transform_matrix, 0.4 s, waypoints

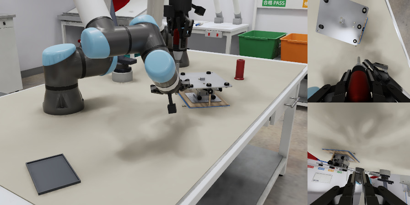R 439 -268 96, -32 80 -52, -86 -47 -20, 14. L 424 -208 254, -1 0 -100, 88 -47 -1, 38. Camera 962 -1166 433, -52 78 -34, 83 56 0
right matrix: 0.398 -0.861 -0.317 0.439 -0.383 -0.470 0.795 -0.268 -0.833 -0.195 -0.517 0.096; gripper: 0.014
left matrix: 0.473 0.881 -0.014 0.424 0.881 -0.473 0.000 -0.208 -0.007 -0.012 -1.000 0.254; gripper: 0.038

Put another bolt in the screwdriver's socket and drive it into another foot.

right matrix: 0.776 -0.603 -0.183 0.433 -0.290 -0.599 0.747 -0.249 -0.560 -0.526 -0.640 0.095
left matrix: 0.472 0.881 -0.015 0.421 0.882 -0.472 0.003 -0.122 -0.005 -0.015 -1.000 0.262; gripper: 0.028
